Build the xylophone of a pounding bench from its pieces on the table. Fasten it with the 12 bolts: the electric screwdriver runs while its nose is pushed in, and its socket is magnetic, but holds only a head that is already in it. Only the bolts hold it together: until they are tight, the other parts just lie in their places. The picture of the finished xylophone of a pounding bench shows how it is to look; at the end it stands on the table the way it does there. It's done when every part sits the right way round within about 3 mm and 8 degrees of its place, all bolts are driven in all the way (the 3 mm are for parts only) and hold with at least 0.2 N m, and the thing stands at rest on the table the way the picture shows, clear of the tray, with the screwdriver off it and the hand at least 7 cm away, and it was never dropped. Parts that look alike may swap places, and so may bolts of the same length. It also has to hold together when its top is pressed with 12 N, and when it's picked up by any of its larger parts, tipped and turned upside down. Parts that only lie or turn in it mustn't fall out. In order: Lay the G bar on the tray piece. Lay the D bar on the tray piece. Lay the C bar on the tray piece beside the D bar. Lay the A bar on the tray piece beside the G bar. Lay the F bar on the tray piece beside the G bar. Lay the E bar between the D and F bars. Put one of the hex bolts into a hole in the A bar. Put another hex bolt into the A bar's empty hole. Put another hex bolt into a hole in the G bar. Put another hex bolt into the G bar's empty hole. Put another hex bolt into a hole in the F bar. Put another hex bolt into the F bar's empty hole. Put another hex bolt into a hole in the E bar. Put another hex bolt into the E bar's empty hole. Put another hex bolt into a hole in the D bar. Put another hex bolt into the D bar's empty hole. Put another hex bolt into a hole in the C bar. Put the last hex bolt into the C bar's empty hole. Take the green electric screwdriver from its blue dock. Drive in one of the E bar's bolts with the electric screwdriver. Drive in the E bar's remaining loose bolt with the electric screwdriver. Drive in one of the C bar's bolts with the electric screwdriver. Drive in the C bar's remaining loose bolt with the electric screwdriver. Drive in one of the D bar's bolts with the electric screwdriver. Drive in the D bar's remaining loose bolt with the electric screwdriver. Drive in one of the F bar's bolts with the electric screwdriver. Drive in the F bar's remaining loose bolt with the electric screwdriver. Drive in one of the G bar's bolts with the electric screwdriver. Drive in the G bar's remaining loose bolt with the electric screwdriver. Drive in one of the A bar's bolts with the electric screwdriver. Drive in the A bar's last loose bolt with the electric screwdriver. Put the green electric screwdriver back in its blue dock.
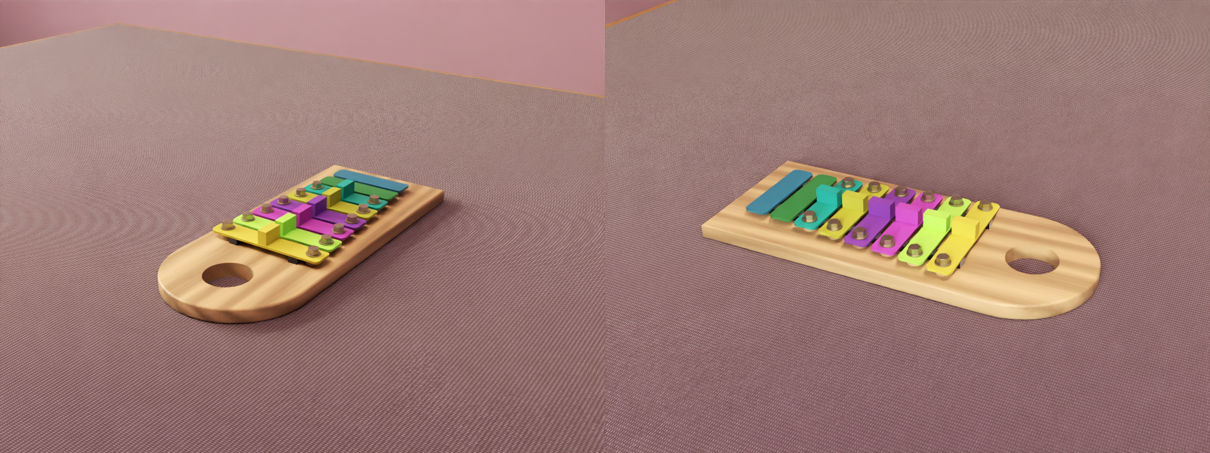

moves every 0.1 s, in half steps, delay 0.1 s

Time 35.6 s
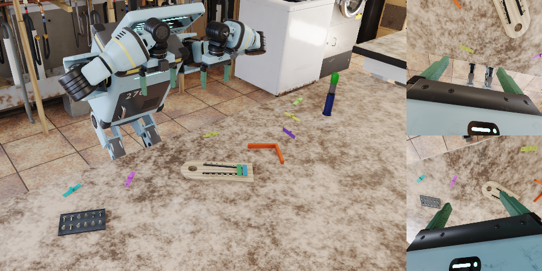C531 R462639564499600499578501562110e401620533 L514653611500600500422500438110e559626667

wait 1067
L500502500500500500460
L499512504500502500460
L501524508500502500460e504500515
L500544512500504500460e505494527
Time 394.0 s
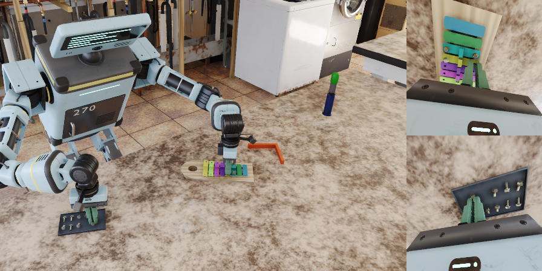C531 R413722481500600500401500483004e338679494 L528716546500600500494500400014e508673619

hold
hold
R500496500 L502496500
R500490500 L502490500
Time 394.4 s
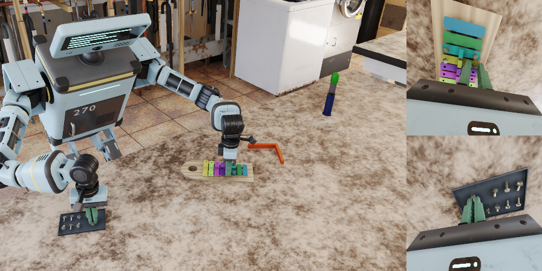C531 R413721481500600500401500483004e338679494 L528716546500600500494500400016e508673619

R502480500 L500482500
R504470503498498498500 L494472497500502502500
R510466510499492496500e500474490 L485468493501504504500
R518468515499486492500 L476468488501506508500
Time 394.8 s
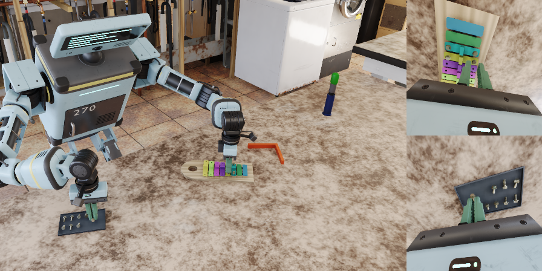C531 R414716482502600499402501481004e339676493 L527711545498600500493500400016e508671618

R527474521500478490500 L466472484500508510500
R538480529498472486500 L458476483500510512500e495486483
R543484532497470483500 L456478482500510514500e496480485
R545484532495468481500 L457476480500510514500e498476486
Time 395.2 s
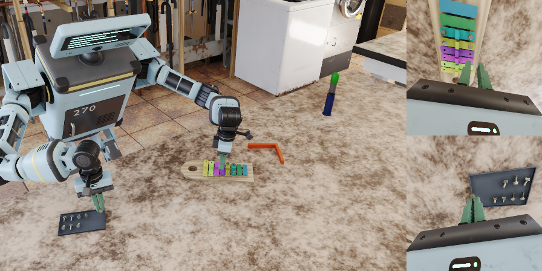C531 R421711488511599499408510463004e340675493 L519705541490599500486499401016e508668614

R545484532495468483500e512498500 L455478480500512514500e497476483
R545484532493468483500 L455478480498512514500
R545484532491468482500 L457478478498512514500e493482483
R543486534491468482500 L457480480500510514500e495480483
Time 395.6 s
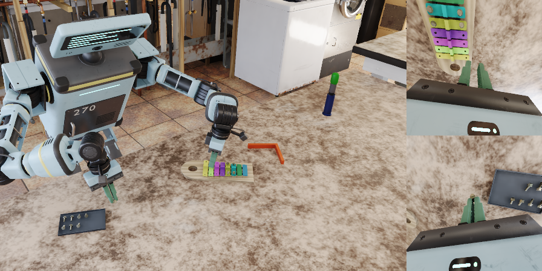C531 R431708495524597499422519441004e343675493 L509701537480598501478496403016e506664611

R545482534491468482500 L455478480498510514500
R543482534489468482500 L454478482498510514500
R543484532489470482500 L457478480498512514500e489486482
R543488532487470483500 L457476480497512516500e491478482
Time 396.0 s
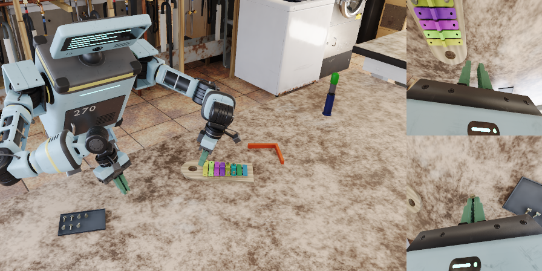C531 R440704502537593499441523423004e347676494 L499696533470595501471492405016e505661606

R543488532487470483500 L457478480495510515500
R543486532485470483500 L456480482496510513500
R545484532485470483500 L456480482496510513500
R545482532483472483500 L455478480495510515500e485492479
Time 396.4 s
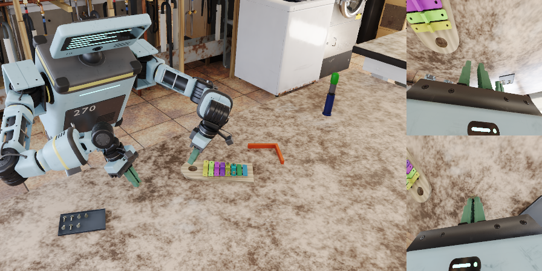C531 R450701509549587498462519409004e351676495 L490691529460592501465486408016e502659602

R545484534483472481500 L457480480495510515500
R545486534481472482500 L457480480496510513500
R543488532481474482500 L456482482496510513500
R542484530483476483500 L459482481496510513500
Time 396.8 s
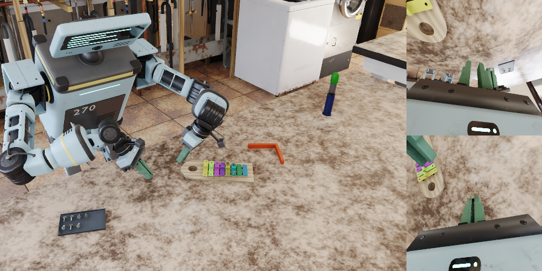C531 R460698516560580498484509402004e356677496 L480687524451587502460479411016e499658598

R536486527484480487500 L460488483496508511500
R529488519486484489500 L462496485496506510500
R520492512491490492500 L469506491497504508500
R507498505497496495500 L476516496
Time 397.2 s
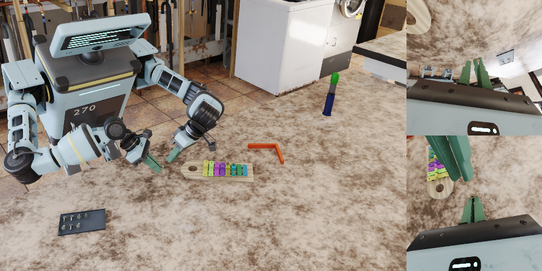C531 R466695521566575498497501400004e360677497 L473686521444583502457473414016e496660594

L482520499
R498500500500500500500 L486518500
L492510499
L496506499
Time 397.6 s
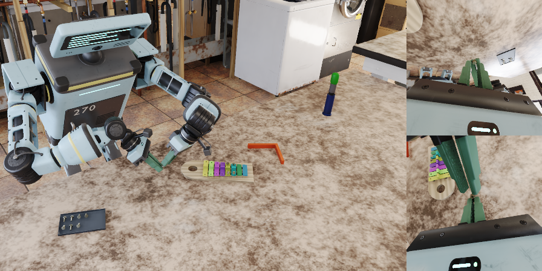C531 R466695521567574498497500400004e360677497 L469689521444583502457473414016e495662595

hold
hold
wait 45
L498504502498504500500
L496508501496508501500
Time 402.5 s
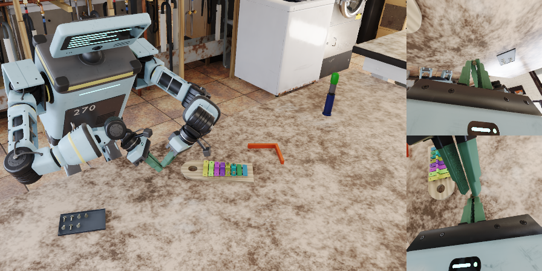C531 R466695521567574498497500400004e360677497 L469690521444583502456472415016e495663595

L494510499
L494510499500502500500
hold
hold
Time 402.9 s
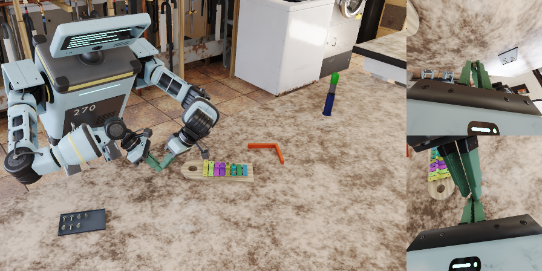C531 R466695521567574498497500400004e360677497 L468692521444583503454471416016e495664595

L500500500500500500484
hold
hold
hold
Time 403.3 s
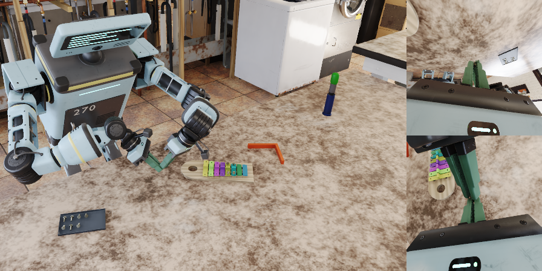C531 R466695521567574498497500400004e360677497 L468692521444583503454471416007e495664595

R500500498500500500514
R500500498500500500506
hold
hold
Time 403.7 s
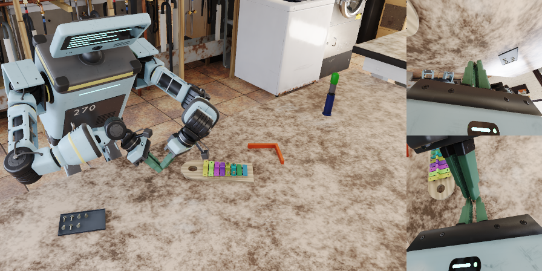C531 R466695521567574498497500400010e360677497 L468692521444583503454471416007e495664595

L500498500
R496496501 L504492499
R487492502 L508488499
R478490500502502502500 L514482500
R468490497503504505500 L521482506501498496500
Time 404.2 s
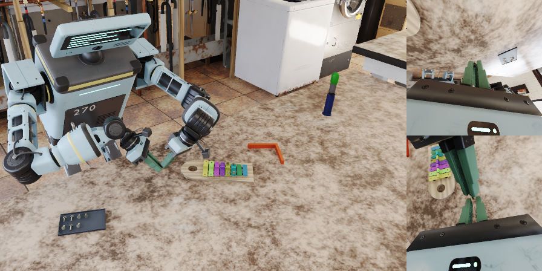C531 R464694521567574498497500400010e358676497 L469690521444583503454471416007e495662594

R461494489507510507500 L532486514501496492500
R456502484512514510500 L539496521504494490500
R455512480516518513500 L542506530506490489500e527494529
R451518475518524515500e471494491 L543514536506488487500
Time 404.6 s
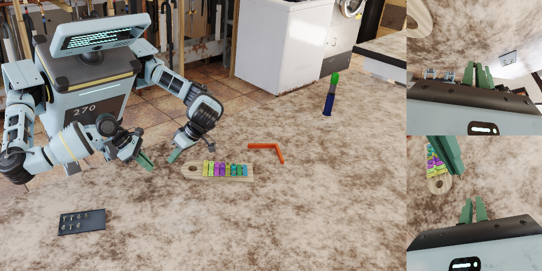C531 R456694518562578498489507401010e352676495 L476688524449586502456476414007e499660599

R451518475519526518500 L544518538505490485500
R451516475519526520500 L544520538505490485500
R451518475517526519500 L544520536507488485500
R451520475515526517500 L546518536507486485500
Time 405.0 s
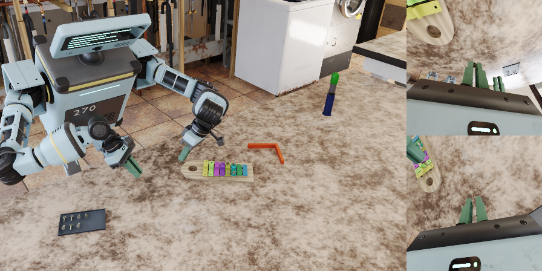C531 R445698513551586498468517407010e346675493 L486692533458591502461484409007e505662607

R452518473515526517500 L546516536505488485500
R454516474515528519500 L544516536504488487500
R454516474513528518500 L544518538505488485500
R454516474511528518500 L544518538503488484500
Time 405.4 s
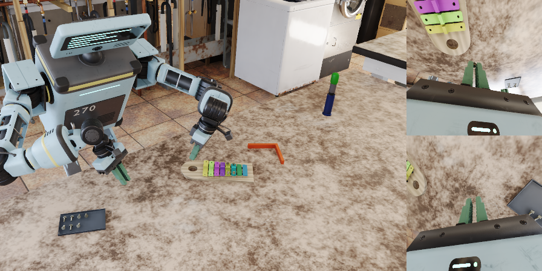C531 R435701507539592499448521417010e341675493 L496695540468595501469491405007e509662615

R452518473511530518500 L546518536503488484500e519496544
R454518474509530518500 L547516534502488486500
R454518474509530518500 L547518534502486486500
R454518474509530518500 L544522536503486484500
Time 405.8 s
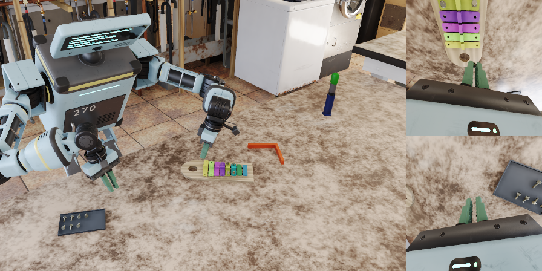C531 R425705501527596499428519433010e337674493 L506699548479598501477496403007e513662624

R452520473507530519500 L546520536503486484500
R452520473505530519500 L547516534501486484500
R454520474505530517500 L547516534500488486500
R454520474505530517500 L545518534500488486500
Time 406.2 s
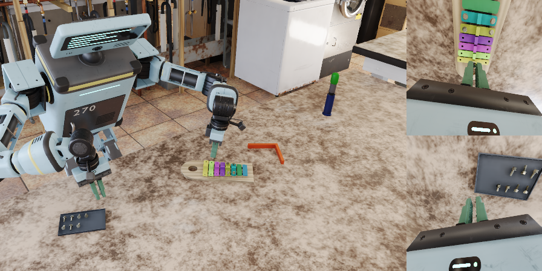C531 R414709496513599499413511452010e332674493 L516703556491600500487499401007e515663633

R457520476503526517500 L538522529500490488500
R463522477502522514500 L528524523500492490500
R474524485500516510500 L518526513499494494500
R483526491501512506500 L511526508
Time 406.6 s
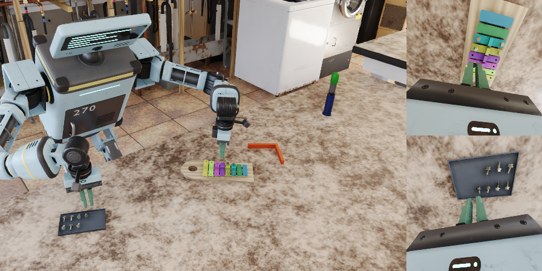C531 R406714491502600500405502469010e329675493 L523708562499600500494500400007e516664638

R492524497 L504522503500500498500e499500504
R498520500 L500516500
R500510500
R500504500 L498504500
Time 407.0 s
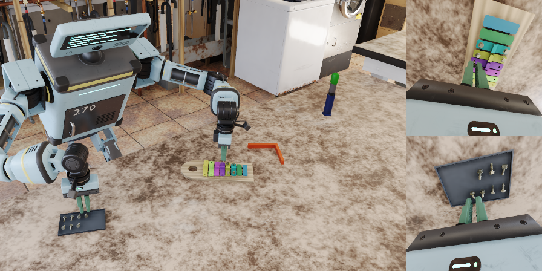C531 R404718490500600500404500473010e328676494 L524712563500600500494500400007e516665639

L500500500
hold
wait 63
R500502500 L498504500
R502504500500502500500 L498510500
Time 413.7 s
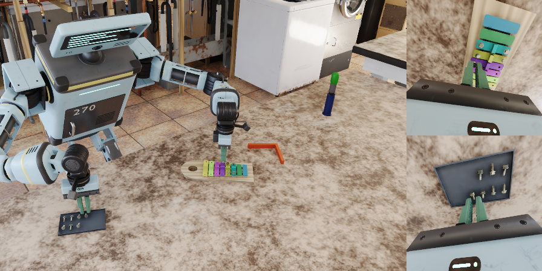C531 R404718490500600500404500473010e328676494 L524713563500600500494500400007e516665639

R502506500 L498512500
R500508500 L500506498
R500510500 L502500500
R500510500 L502500502
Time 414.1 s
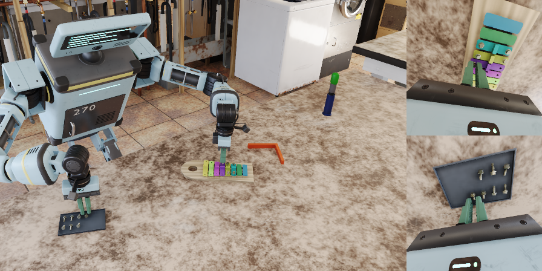C531 R404720490500600500404500474010e328677494 L523714562500600500494500400007e516666639

R500508500
R500506500 L496502501
R500504500 L496506499
R500502500500500500490 L500510498
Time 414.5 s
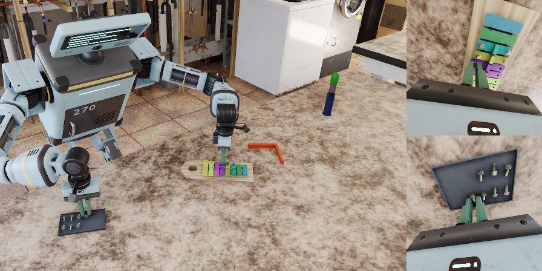C531 R404722490500600500404500474010e328677494 L523715563500600500494500400007e516666639

L502510498
L502506502
hold
L500502500
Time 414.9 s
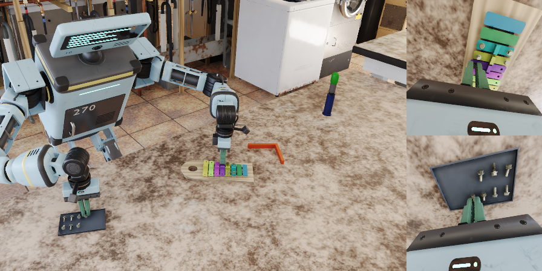C531 R404722490500600500404500474004e328677494 L523716563500600500494500400007e515666639

hold
hold
L502502498
hold
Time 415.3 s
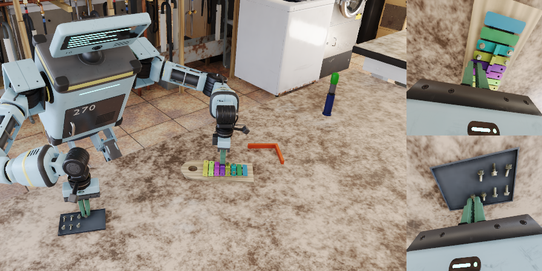C531 R404722490500600500404500474004e328677494 L523716563500600500494500400007e515666639

hold
hold
hold
Re505524507 Le481570491
hold
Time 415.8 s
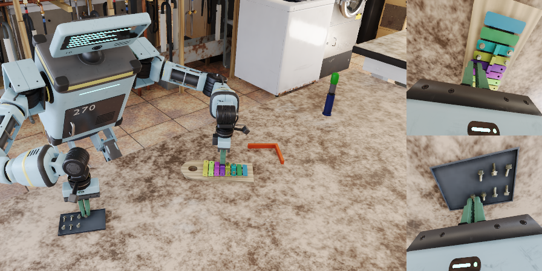C531 R404721490500600500404500474004e329679495 L523716563500600500494500400007e514671638

R500502500500500502500
L500504502
hold
hold
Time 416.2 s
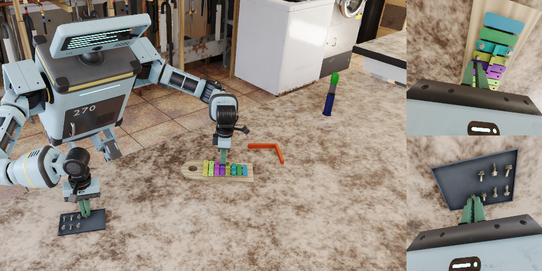C531 R405722490500600500404500474004e329680495 L523716562500600500494500400007e513675638

hold
hold
hold
hold
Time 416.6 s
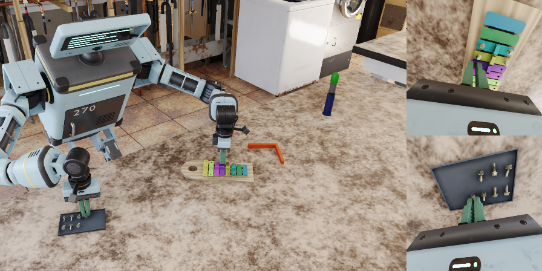C531 R404722490500600500404500474004e329680495 L523716563500600500494500400007e513675638

hold
hold
hold
hold
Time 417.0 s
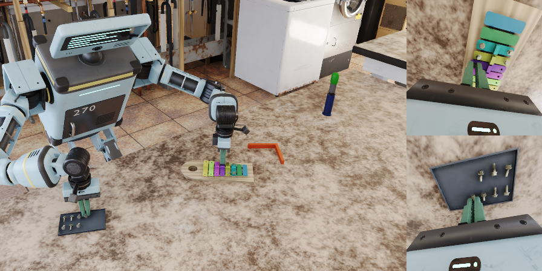C531 R404722490500600500404500474004e329680495 L523716563500600500494500400007e513675638

hold
hold
hold
hold
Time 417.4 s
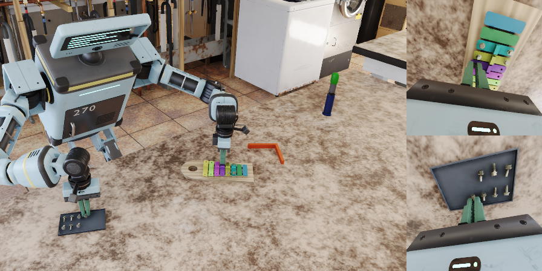C531 R404722490500600500404500474004e329680495 L523716563500600500494500400007e513675638

hold
hold
L502502500500500500515
L502502500500500500509
hold
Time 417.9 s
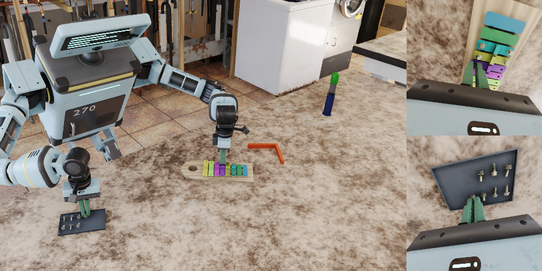C531 R404722490500600500404500474004e329680495 L523716563500600500494500400007e513675638

hold
hold
hold
hold
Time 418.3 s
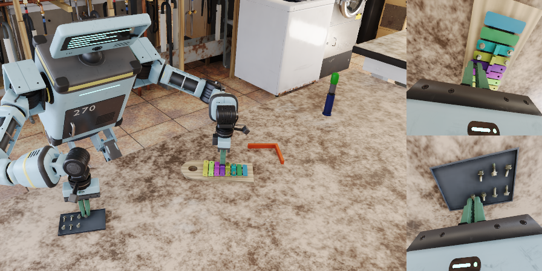C531 R404722490500600500404500474004e329680495 L523716563500600500494500400016e513675638

hold
hold
R500494502 L500494498
R500484502 L498486498
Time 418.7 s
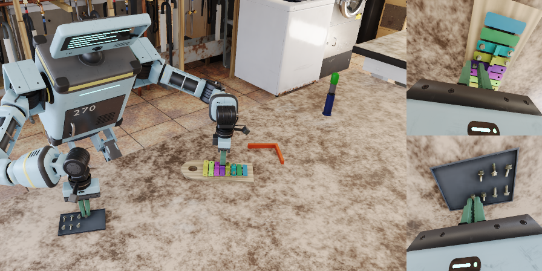C531 R405721490500600500404500474004e329680495 L523716563500600500494500400016e513675638

R502474500500498498500 L497474495500498502500
R508468503501496496500e501476492 L491468492
R517466509499490494500e506468489 L482468487501494506500e503480484
R528470515497484491500 L475470479501492508500e503472480
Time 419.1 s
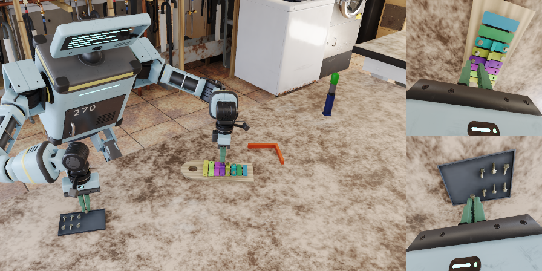C531 R406715491502600500405502470004e330676493 L521710561498600500497500400016e513672635

R539478519498476487500 L468474474502490511500e502472474
R547482522499472484500 L460478471502488514500e501474472
R550484525497470483500 L459480469502486514500e499478471
R554482528495470481500 L459478467502486514500e497478471
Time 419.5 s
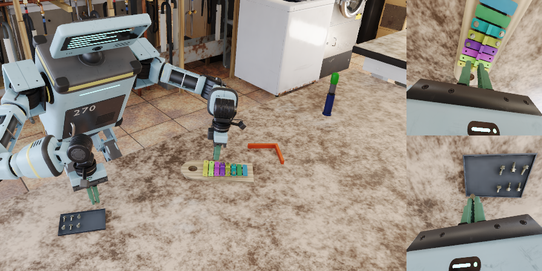C531 R416711496513599500413511452004e334675493 L514705555489599501506501400016e514667629

R552484527493470483500 L459480469502486514500
R550484525493470483500 L459480467502486514500
R550484525493470483500 L461480467504486513500
R550484527491472482500 L461480465504488513500e490484466
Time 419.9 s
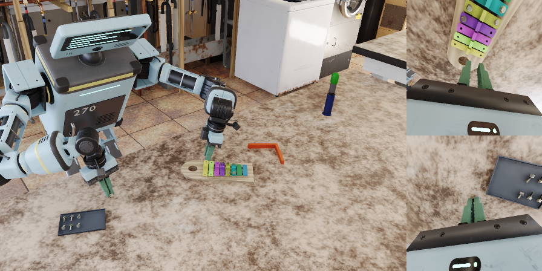C531 R427707502526597499428519433004e340676493 L505700547478598501516505401016e512665622

R550486527491472482500 L459480467504488513500e491474470
R552486527489472482500 L459478467504486515500
R550486525489472482500 L459478467504486515500
R548486527489472482500 L459480467504488513500
